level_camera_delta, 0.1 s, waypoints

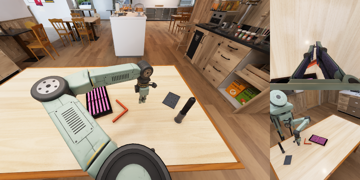R 46 487 386, 0 100 0, 19 0 -98, 6. Base. Head -2 45. Camera 572, 0 71 71, 100 0 0

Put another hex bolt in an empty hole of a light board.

R412496473499499500501 B500500500 E499500
